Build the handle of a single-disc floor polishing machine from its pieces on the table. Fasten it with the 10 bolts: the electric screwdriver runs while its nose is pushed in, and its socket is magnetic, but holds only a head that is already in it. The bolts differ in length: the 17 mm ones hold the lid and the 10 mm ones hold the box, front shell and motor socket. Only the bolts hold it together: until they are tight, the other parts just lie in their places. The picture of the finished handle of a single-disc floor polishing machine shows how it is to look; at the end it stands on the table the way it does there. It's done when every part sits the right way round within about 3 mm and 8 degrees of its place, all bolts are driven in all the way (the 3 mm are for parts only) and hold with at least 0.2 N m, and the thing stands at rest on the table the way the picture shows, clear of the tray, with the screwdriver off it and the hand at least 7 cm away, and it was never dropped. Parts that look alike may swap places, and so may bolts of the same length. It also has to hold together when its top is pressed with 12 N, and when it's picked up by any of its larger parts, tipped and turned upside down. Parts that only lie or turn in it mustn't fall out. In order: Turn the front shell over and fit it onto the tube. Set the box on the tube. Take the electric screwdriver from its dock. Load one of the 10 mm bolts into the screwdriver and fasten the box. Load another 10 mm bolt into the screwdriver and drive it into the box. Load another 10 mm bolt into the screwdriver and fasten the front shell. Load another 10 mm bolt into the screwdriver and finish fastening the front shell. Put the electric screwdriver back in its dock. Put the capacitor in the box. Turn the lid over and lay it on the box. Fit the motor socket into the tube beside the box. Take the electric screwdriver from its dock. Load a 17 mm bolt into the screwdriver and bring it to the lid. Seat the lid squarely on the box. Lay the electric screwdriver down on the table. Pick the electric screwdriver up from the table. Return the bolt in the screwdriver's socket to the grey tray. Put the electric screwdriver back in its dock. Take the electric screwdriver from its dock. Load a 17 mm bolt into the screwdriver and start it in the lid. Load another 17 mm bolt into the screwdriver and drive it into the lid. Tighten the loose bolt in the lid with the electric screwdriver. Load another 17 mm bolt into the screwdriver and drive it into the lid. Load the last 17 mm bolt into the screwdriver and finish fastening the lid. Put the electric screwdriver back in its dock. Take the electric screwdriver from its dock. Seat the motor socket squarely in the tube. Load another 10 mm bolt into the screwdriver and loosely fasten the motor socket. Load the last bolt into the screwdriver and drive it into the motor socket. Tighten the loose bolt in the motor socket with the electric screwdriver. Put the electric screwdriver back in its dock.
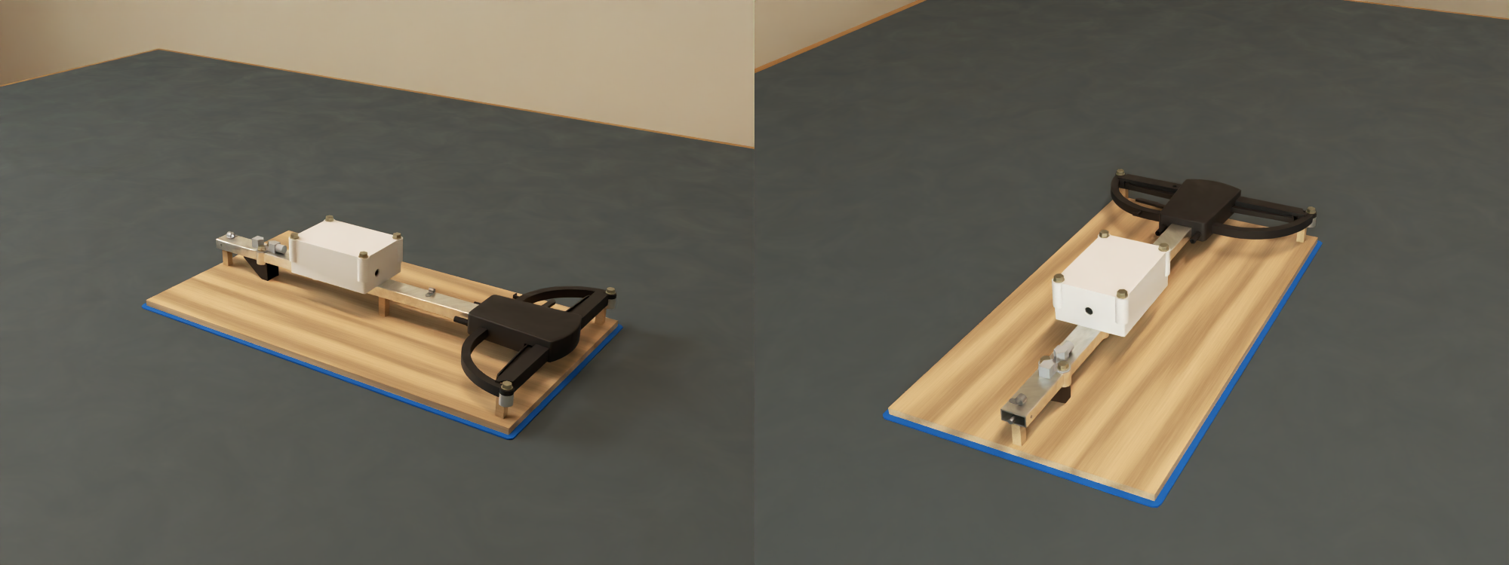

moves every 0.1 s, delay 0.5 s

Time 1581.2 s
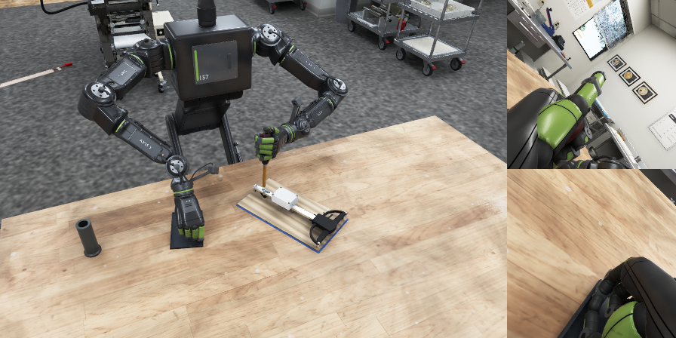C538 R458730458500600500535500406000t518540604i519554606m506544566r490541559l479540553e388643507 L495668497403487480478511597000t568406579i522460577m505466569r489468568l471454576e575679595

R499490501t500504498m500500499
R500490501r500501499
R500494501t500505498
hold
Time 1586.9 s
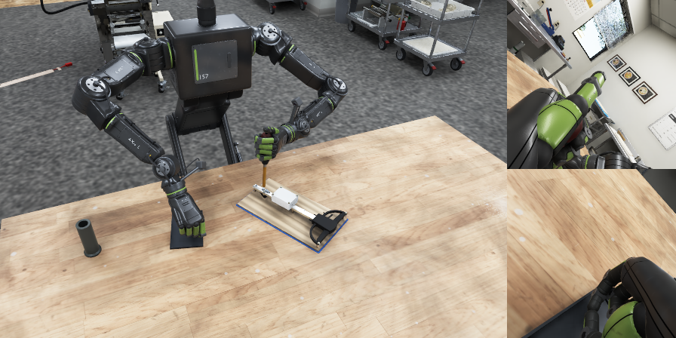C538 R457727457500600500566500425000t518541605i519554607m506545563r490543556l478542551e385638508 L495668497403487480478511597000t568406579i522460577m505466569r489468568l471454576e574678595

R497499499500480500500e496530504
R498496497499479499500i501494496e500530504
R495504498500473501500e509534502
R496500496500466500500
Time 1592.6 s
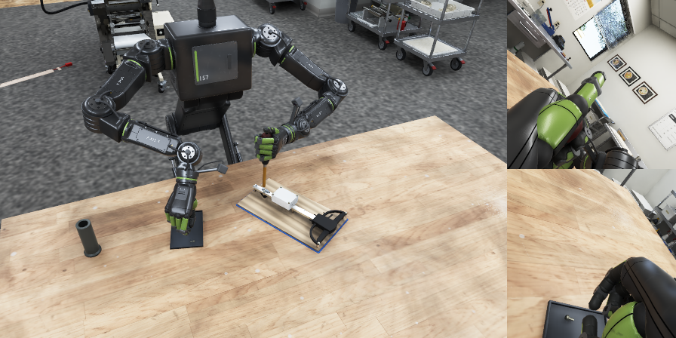C538 R454718453503599486463488408001t518535606i518558608m507543574r490540566l479539560e393655507 L495668497403487480478511597000t568406579i522460577m505467569r489468567l471454576e575679595

R499498502499531494500
R500498501499521496500
R499498501499511498500
hold
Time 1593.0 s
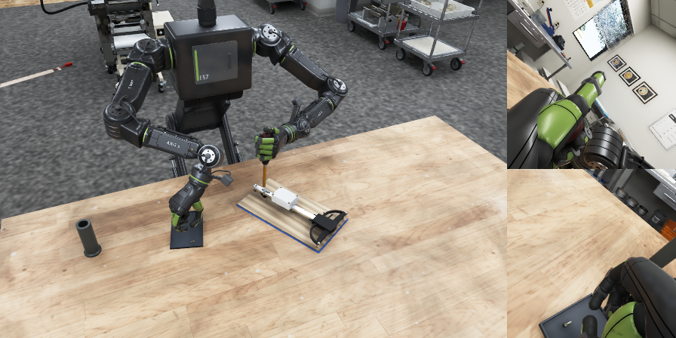C538 R454717453503598482414493449001t518535606i518558608m507543574r490540566l479539560e407659506 L495667497403486480478511597000t568406579i522460577m505467569r489468567l471454576e574679595

R499499501
R500499501500500500500
hold
hold
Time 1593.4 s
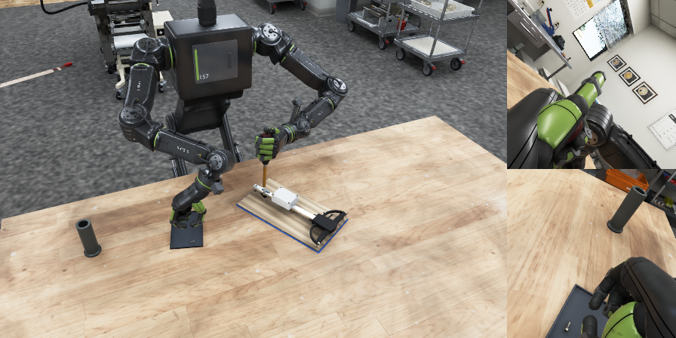C538 R454716453503598480401500488001t518535606i518558608m507543574r490540566l479539560e414661507 L495668497403486480478511597000t568406579i522460577m505467569r489468567l471454576e574679595

hold
hold
hold
hold
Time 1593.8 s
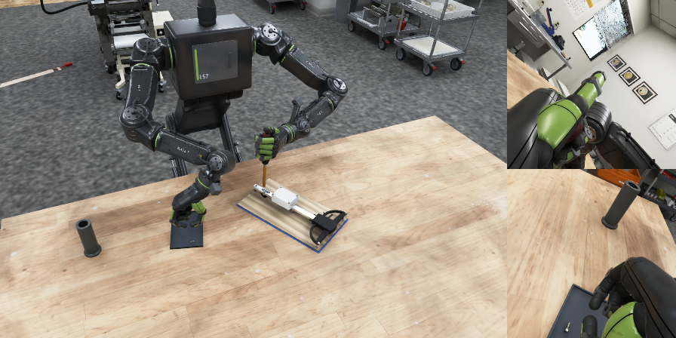C538 R454716454502598480401500489001t518535606i518558608m507543574r490540566l479539560e415661507 L495668497403487480478511597000t568406579i522460577m505467569r489468567l471454576e574679595

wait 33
R499499501500499500500
R499499500500494500500
R499499500500487501500t500499500i500502500
R499499499500477502500e481494498
R499499498499469502500
R499499497499464502500
R500498497499462502500
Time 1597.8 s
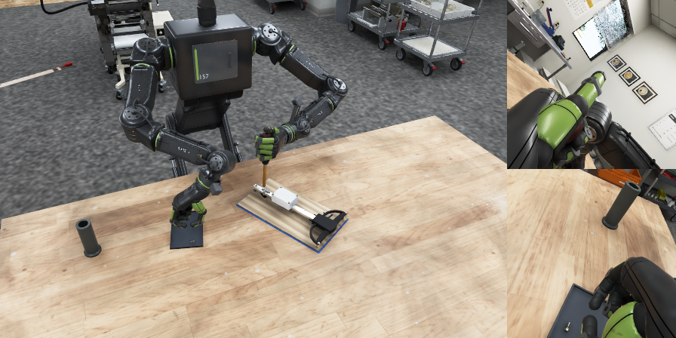C538 R454716453503598480401500486001t518535606i518558608m507543574r490540566l479539560e413661506 L495668497403487480478511597000t568406579i522460577m505467569r489468567l471454576e574679595

R500498497498462502500e465491503
R500499497497466501500
R500499498498475500500
R500498499499484500500
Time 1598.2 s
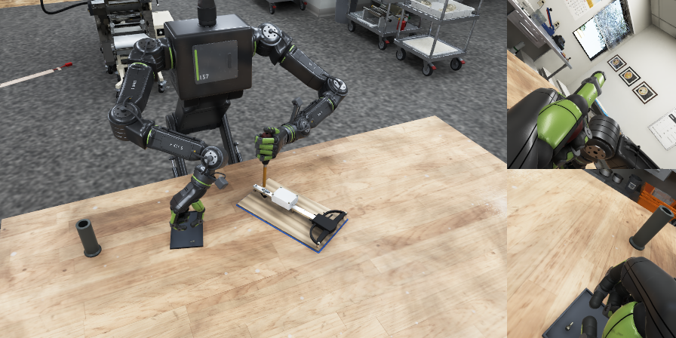C538 R454716452508598482416497446002t518534607i518560608m507543574r490540566l479539560e403658506 L495668497403487480478511597000t568406579i522460577m505467569r489468567l471454576e574679595

hold
hold
hold
hold
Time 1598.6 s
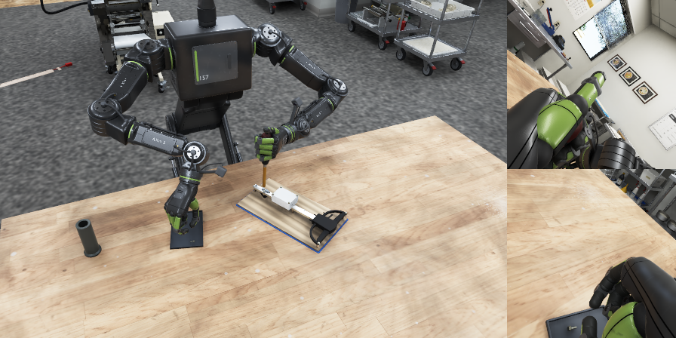C538 R454716451514598484451493413003t518534607i518560608m507543574r490540566l479539560e389656508 L495668497403487480478511597000t568406579i522460577m505467569r489468567l471454576e575679595

hold
hold
hold
hold
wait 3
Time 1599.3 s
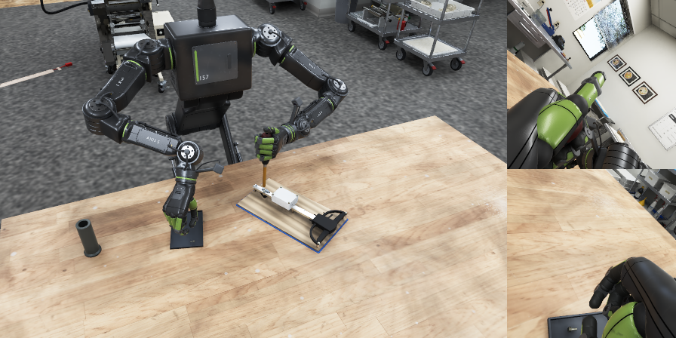C538 R454716451515598485456493411003t518534607i518560608m507543574r490540566l479539560e388656508 L495668497403487480478511597000t568406579i522460577m505467569r489468567l471454576e575679595

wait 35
R500499501
R500503502
R500509502
R500516502
R500520501
R501521501
R501519502499501499500e507507500
R501515502
R500509501500500500500
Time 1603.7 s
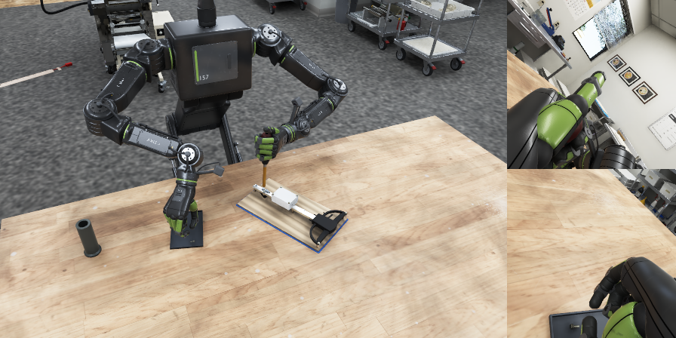C538 R455721451515598485456493411003t518534607i518560608m507543574r490540566l479539560e388658508 L495668497403487480478511597000t568406579i522460577m505467569r489468567l471454576e575679595

R499506501
R499504501
Rt499499500
hold
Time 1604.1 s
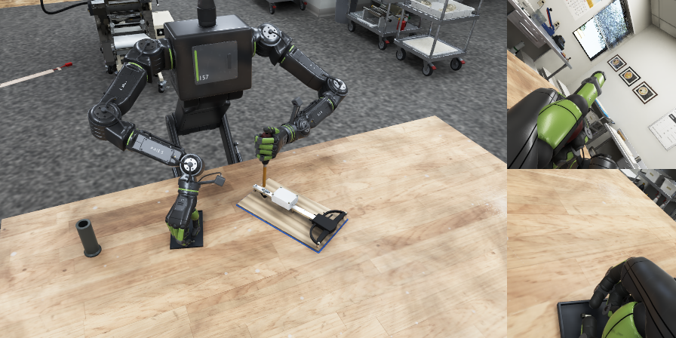C538 R455729451516597484455493411003t518534607i518560608m507543574r490540566l479539560e390661509 L495667497403487480478511597000t568406579i522460577m505467569r489468567l471454576e574679595

Rt499499501
Ri499501501
hold
hold
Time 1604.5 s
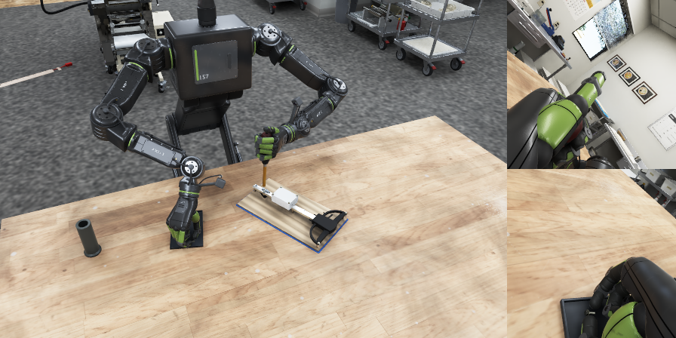C538 R455730451516598484455493411002t518534606i518560607m507543574r490540566l479539560e391662509 L495668497403487480478511597000t568406579i522460577m505467569r489468567l471454576e574679595

R497503502t499499502i499502501
Rt500499501i500501501
R497503502t500502500i500498500m500500499r500500499l500500499
Rt500504498i501496498m500500497r500500497l500500498
Rt500506498i501494498l501500497
Rm500500497r500500497
Rm500500497r500500497l501501497
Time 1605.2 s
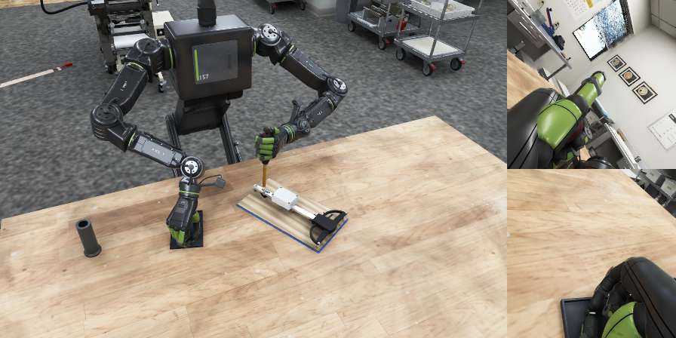C538 R455730451516597484455493411002t518535606i518560607m507543574r490540566l479539560e391662509 L495668497403486480478511597000t568406579i522460577m505467569r489468567l471454576e574679595

R499502502t500502499i500497499m500500497r500500497
Rt500502500m500500497r500500497l500500498
R499503503t500500501i500499501m500500497r500501497l500500498
Rr500501498l500501499
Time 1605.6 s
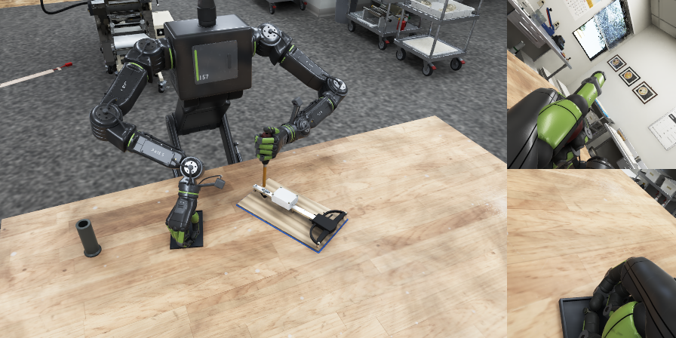C538 R455730451515598484455493411000t518540604i519555606m507543571r490540563l479539557e390662509 L495668497403487480478511597000t568406579i522460577m505467569r489468567l471454576e574679595

Rt500500501i500498501m500501499r500502499
Rl500501500
R500503502r499501501
R500502502m500500501
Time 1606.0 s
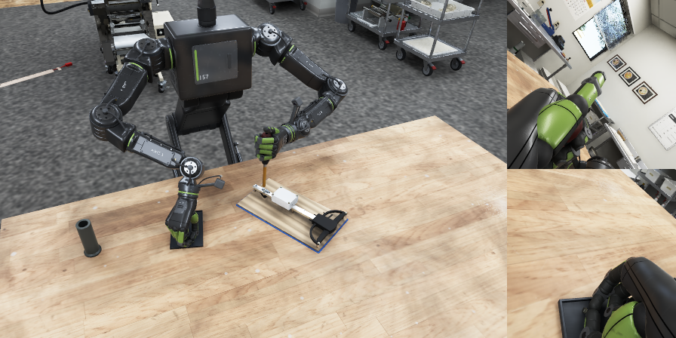C538 R455730451515597484455492411000t518541604i519554605m507544567r490540559l479539554e390662509 L495668497403487480478511597000t568406579i522460577m505467569r489468567l471454576e574679595

R500500503t500502499i500498500
R500498502t500503499i500497500m500500499r500500499
R499496501t500502500i500498500
R499492501m499500500
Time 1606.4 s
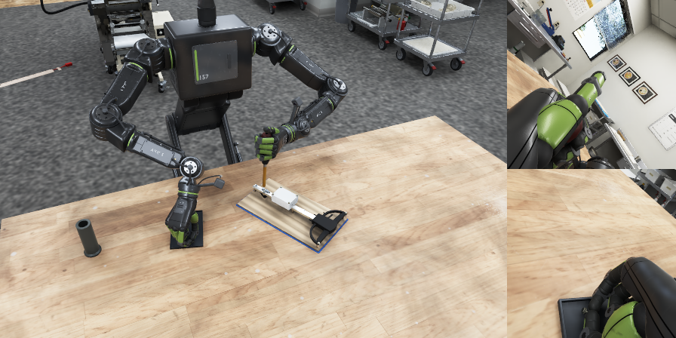C538 R454730451515597484455492411000t518540605i519554606m507544566r490542559l479541553e390662509 L495668497403487480478511597000t568406579i522460577m505467569r489468567l471454576e574679595

R499489501t500503499i500497499m500500501
hold
R500501501t501504498i501496498m500500499l500500499
Rt501505498i501495498m500500498r500501498
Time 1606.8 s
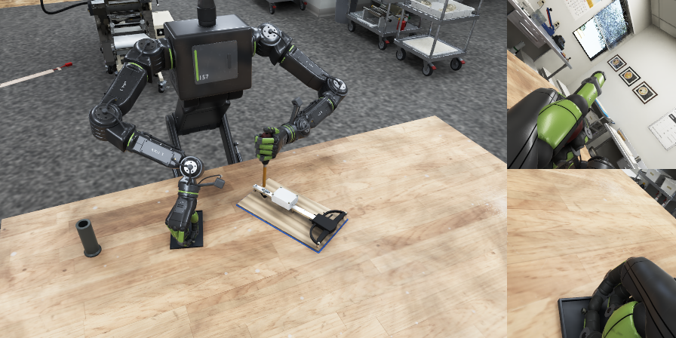C538 R454729451515598485455493411000t518541605i519553607m507544565r490542559l479541553e390661509 L495668497403487480478511597000t568406579i522460577m505467569r489468567l471454576e574679595

Rm500501498l500501498
Rm500501498r500501498
Rt501506497
Ri501495497
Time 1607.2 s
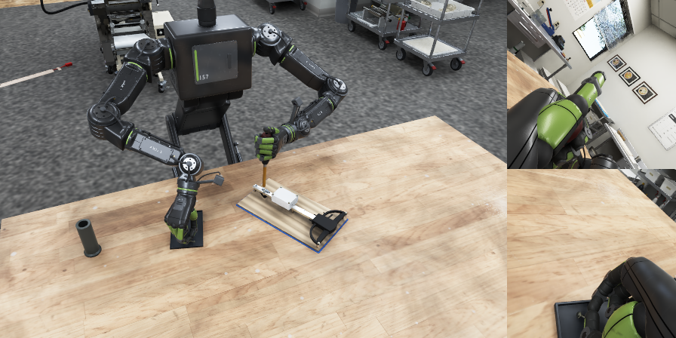C538 R454728451515598485455493411000t518541605i519552607m507544565r490542558l478541553e389661509 L495668497403487480478511597000t568406579i522460577m505467569r489468567l471454576e574679595

R500495501t500504498i500497498m500499501r500500501l500500501
R500490502t500500499i500501499m500499505r500499502l501498503
R500482502t500495500i499506500m500497506r500499505l501499505
R500474501t500493501i499506501m500499505r500498508l500499504
R500474500i499505501m500500503l500499503
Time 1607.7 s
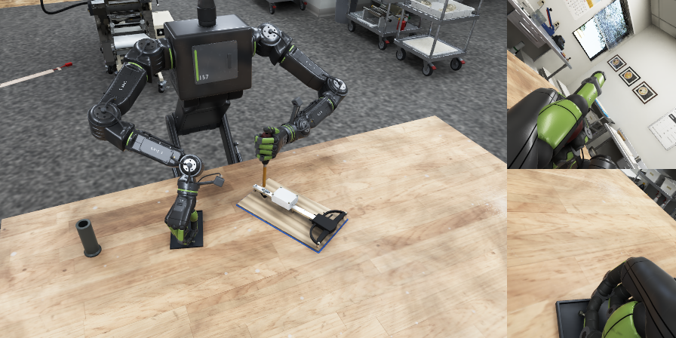C538 R454728451515598485455493411000t518541606i519552607m507545563r490543556l478542551e390661509 L495668497403487480478511597000t568406579i522460577m505467569r489468567l471454576e574679595

R501481500m500500502r500499504l500500502
R501489500m500500502l500500502
R501495501m500500502r500500501
Rm500500502
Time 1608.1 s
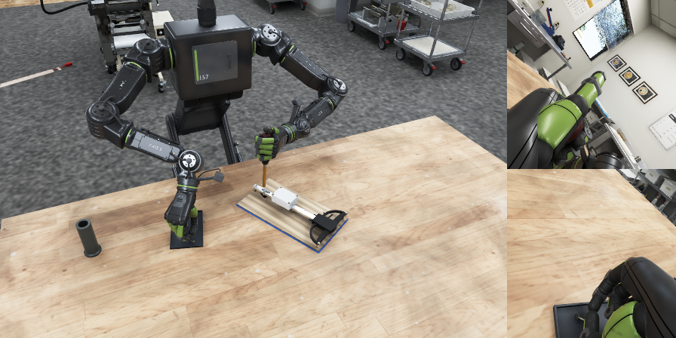C538 R454721451515598485455493411000t518537606i519557607m507543569r490541562l478540556e388658509 L495668497403487480478511597000t568406579i522460577m505467569r489468567l471454576e574679595

Rm500500502l501500501
Rl501499501
Rm499501502
hold
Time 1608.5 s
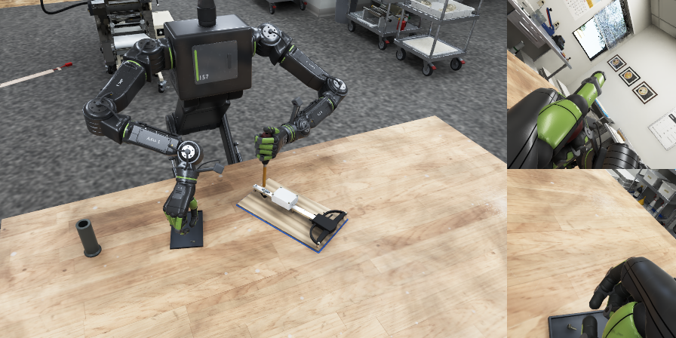C538 R455716451515598485455493411002t518534607i518559608m507543572r490540566l478540558e388656508 L495668497403487480478511597000t568406579i522460577m505467569r489468567l471454576e574679595

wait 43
R500501501500501500500
R500505501500502500500
R501511501499503500500t500501499i500498499e507503499
R501517501499504500500t500504498i501496498m500500498r500500498l500500499
R501519501500504500500i501495498m500500497r500500497l500500497
R501520502500503500500t500503498m500500497r500500497l501500497
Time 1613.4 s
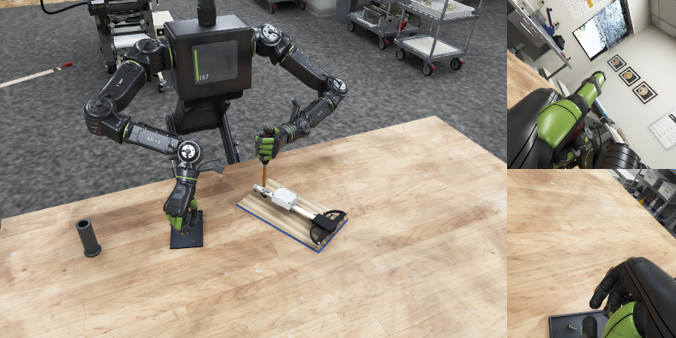C538 R455716451515598485455493411002t518534607i518560608m506543574r490540566l479539559e388656508 L495668497403487480478511597000t568406579i522460577m505467569r489468567l471454576e574679595

R500517501t500498501i499502501m500500502r500500502l500500502
R500513501500501500500m500500502r500500502l500500502
R499508501m500500502r500500502
R500504500m500500501l500500501
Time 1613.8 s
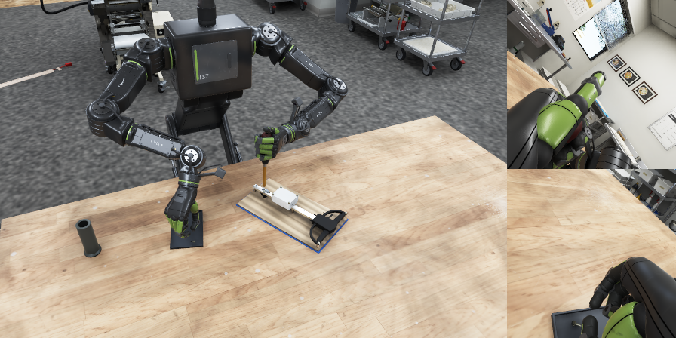C538 R455722451515598484451493413000t518536605i519557607m506543573r490540565l479539559e391659508 L495668497403487480478511597000t568406579i522460577m505467569r489468567l471454576e574679595

hold
hold
Rt500499501
hold
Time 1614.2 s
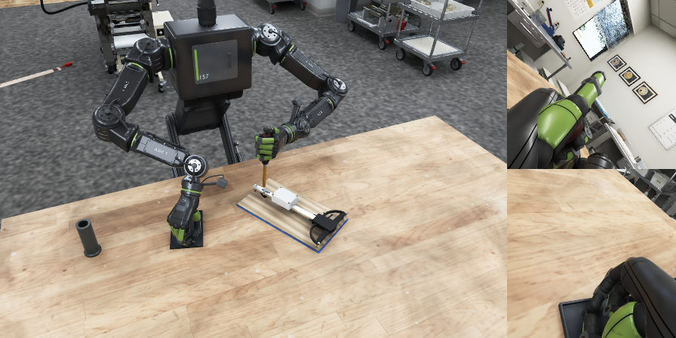C538 R455729451514598484449493414000t518536606i518558607m506543573r490540566l479539559e393663509 L495668497403487480478511597000t568406579i522460577m505467569r489468567l471454576e574679595

Rt500499502
Rt500499501
R499502501t500502500i500498499m500500499l500500499
Rt501504498i501496498m500500497r500500497l500500497
Rt501505498i501495498l501500497
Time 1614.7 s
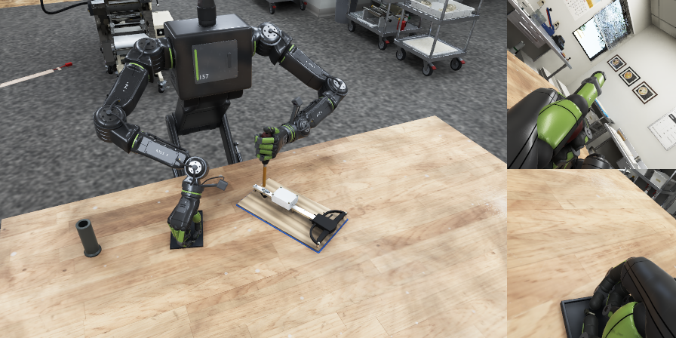C538 R456730451514598483449493414000t517537605i519558607m506543573r490540566l479539559e393663509 L495668497403487480478511597000t568406579i522460577m505467569r489468567l471454576e574679595

Rm500500497r500500497
Rt500503499i500497499m500500497r500500497l501501498
Rm500500497l501501498
Rt500500501i500499501m500500497r500500497l500500498
Rr500501498l500500498
Rt500501500i500498500m500501498
R501500501t500501500i500499500l500501499
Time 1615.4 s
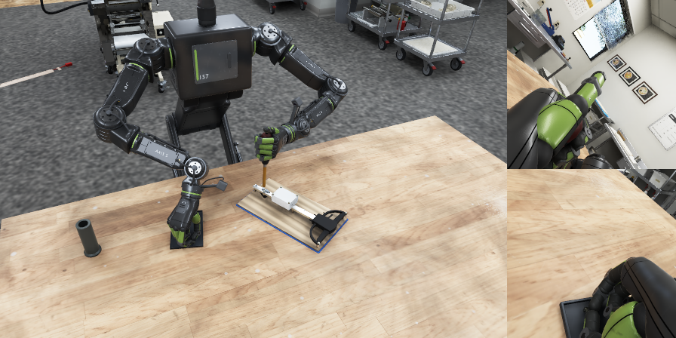C538 R455730451514598483449493415000t518541603i519554605m506543569r490540562l479540556e393663509 L495668497403487480478511597000t568406579i522460577m505467569r489468567l471454576e574679595

R501498501r499501499
R500495501m500500501r499501500
R500492501i500498500l500500501
R500489501t500502500m500500501
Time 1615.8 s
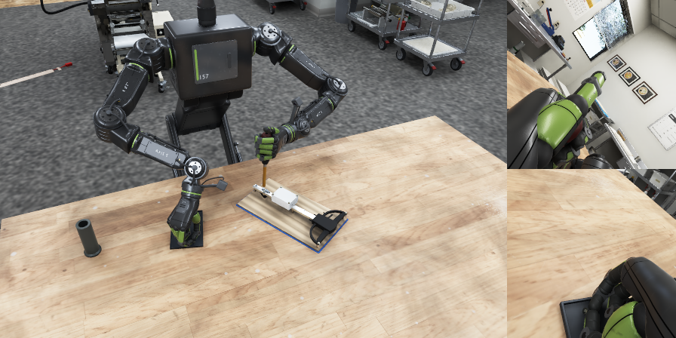C538 R455730451514598483449493415000t518541604i519554606m506544566r490541559l479540553e393663509 L495668497403487480478511597000t568406579i522460577m505467569r489468567l471454576e574679595

R500499501i500497499m500500499r500501499l500500499
Rt500504499i500496499m500501498r500501498l500501498
Ri501496498m500501497r500501498
Ri501496498r500501498l500501499
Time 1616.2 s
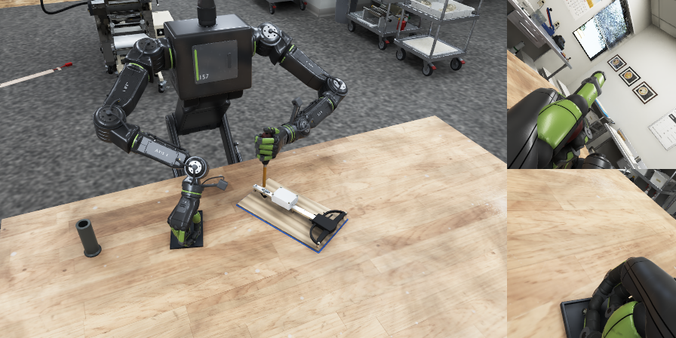C538 R456728451514598484449493414000t518541604i519554606m506544567r490542559l479541553e393662509 L495668497403487480478511597000t568406579i522460577m505467569r489468567l471454576e574679595

R499498501t501505498i501496498m500500498
Rm500500499l500500499
Rr500500499
R500496501t500502499i500498499m500500502r500499501l501499501
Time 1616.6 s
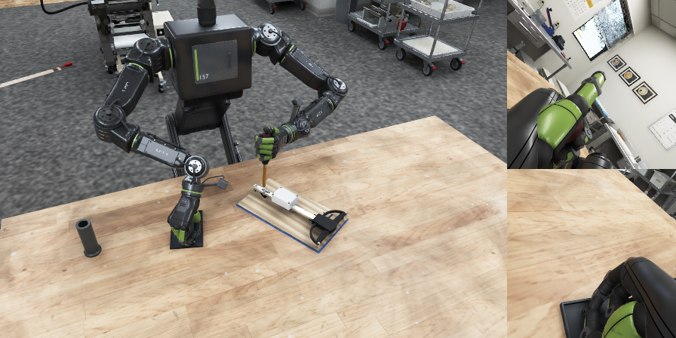C538 R456729451514598484449493414000t518541605i519553607m506545565r490543558l478541552e393663509 L495668497403487480478511597000t568406579i522460577m505467569r489468567l471454576e574679595

R500492501t500497500i499503500m500499507r500498503l501498505
R499486501t500494501i499506501m500499507r500498508l500499505
R499481501t500494501i499506501r500499505l500499506
R499478502m500500502
R499478502m500500502r500500502l501499503
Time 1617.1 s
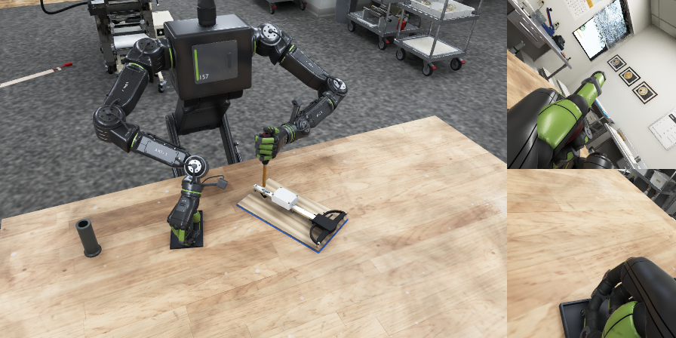C538 R455728451514598484449493414000t518542605i519553607m506545564r490542557l478541552e393662509 L495668497403487480478511597000t568406579i522460577m505467569r489468567l471454576e574679595

R499482502t500499500m500500502
R499488501m500500502r500500502
R500494501m500500502
R500497501m500500502
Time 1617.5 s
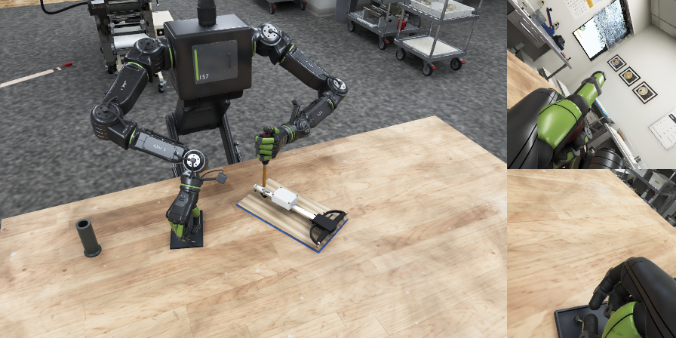C538 R455720451514598483449493414001t518536606i518559608m506544571r490541563l478539558e391660508 L495668497403487480478511597000t568406579i522460577m505467569r489468567l471454576e574679595

Rr500499501
hold
hold
hold
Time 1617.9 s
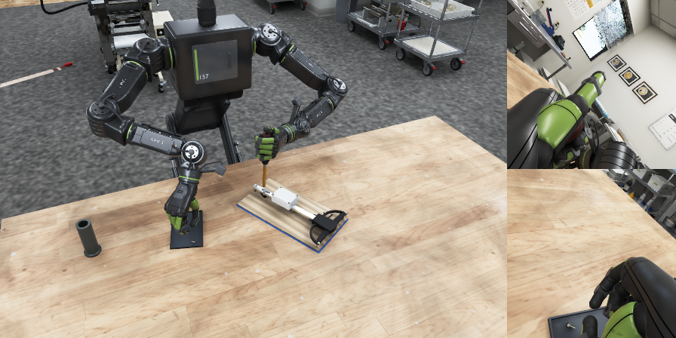C538 R455716451514598484449493414002t518535606i518560608m506544573r490541565l479539560e390658508 L495668497403487480478511597000t568406579i522460577m505467569r489468567l471454576e574679595

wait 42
R500500501
R501504500500501500500e504499499
R501510500500503500500i500499499
R502516500500505500500t500503498i500496498m500500498r500501498l500500498
R502520500500505500500t501504498i501496498m500500497r500500497l501500497
R502520501499504500500m500500497r500500497
R501518501t500498501i500502501m500500502r500500502l500500502
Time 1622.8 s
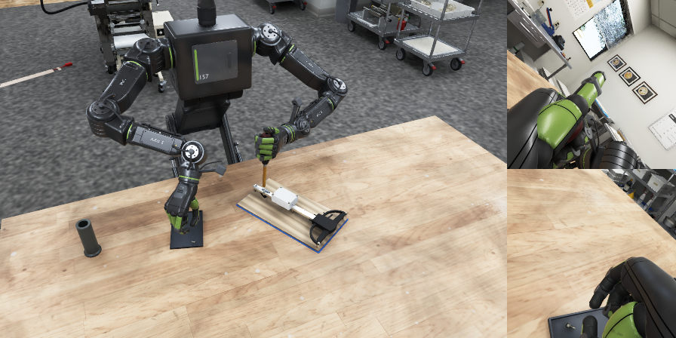C538 R455717451514598484448493415002t518535606i518560608m506543574r490540566l479539560e391657508 L495668497403487480478511597000t568406579i522460577m505467569r489468567l471454576e574679595

R500514502t499497502m500500502r500500502l500500502
R499509502m500500502r500500502
R499505501m500500501l500500501
R500502501
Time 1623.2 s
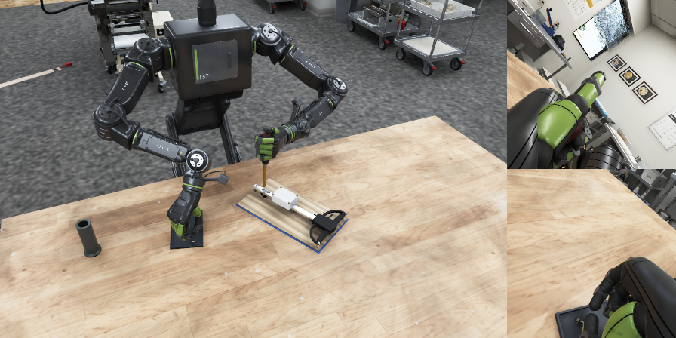C538 R456725451513598482443493418000t518538605i519556606m507543571r490540563l479539557e395662508 L495668497403487480478511597000t568406579i522460577m505467569r489468567l471454576e574679595

hold
hold
hold
hold
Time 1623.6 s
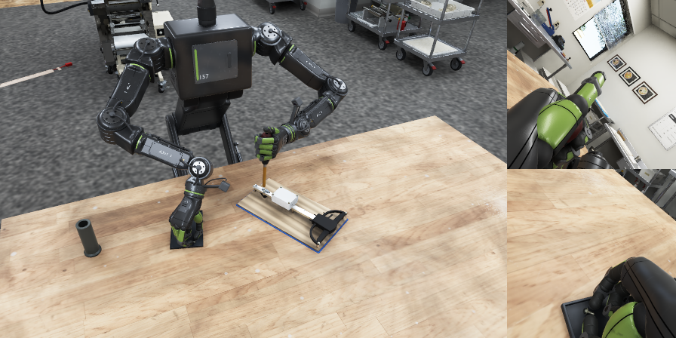C538 R456730451513598482442492419000t517536606i519559607m507543573r490540566l479539559e396664509 L495667497403487480478511597000t568406579i522460577m505467569r489468567l471454576e574679595

Rt500500502i500498501
Rt501501500i500498499l500500499
R499502500t501504499i501496498m500500498r500501498l500501498
Rt501506498i501495497m500500497r500500497l501500497
Rm500500497r500500497l501501497
R500501502i500498500m500500497r500500497
Rt500501500m500500497r500500497l500500498
Rt500501500i500498500m500500497r500500497l500500498
